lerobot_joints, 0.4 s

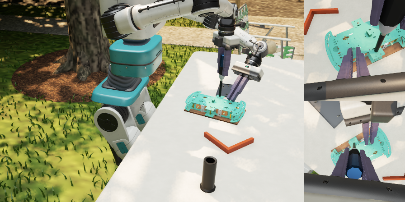R joints 108 5 -109 91 -73 72 44, 419 35 171, 2 0 -100, 60 -80 1, 28. L joints 73 19 -93 56 -52 75 -97, 469 4 63, -39 -59 -70, -84 54 1, 9. Torso joints 359. Base. Camera 451 -1186 658, -25 85 -47, 96 27 -1
{"right_j1.pos": 107.6, "right_j2.pos": 4.7, "right_j3.pos": -109.0, "right_j4.pos": 90.7, "right_j5.pos": -72.9, "right_j6.pos": 72.4, "right_j7.pos": 43.9, "right_grip.pos": 22, "left_j1.pos": 72.5, "left_j2.pos": 18.8, "left_j3.pos": -93.1, "left_j4.pos": 56.2, "left_j5.pos": -52.1, "left_j6.pos": 74.7, "left_j7.pos": -97.4, "left_grip.pos": 7, "t1.pos": 359.0, "forward.pos": 0.0, "left.pos": 0.0, "turn_left.pos": 0.0}

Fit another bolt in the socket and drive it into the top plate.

{"right_j1.pos": 106.5, "right_j2.pos": 4.4, "right_j3.pos": -109.6, "right_j4.pos": 90.0, "right_j5.pos": -73.3, "right_j6.pos": 71.9, "right_j7.pos": 43.5, "right_grip.pos": 14, "left_j1.pos": 72.4, "left_j2.pos": 18.6, "left_j3.pos": -93.3, "left_j4.pos": 55.8, "left_j5.pos": -52.3, "left_j6.pos": 74.7, "left_j7.pos": -97.5, "left_grip.pos": 7, "t1.pos": 358.4, "forward.pos": -0.1, "left.pos": 0.0, "turn_left.pos": 0.0}
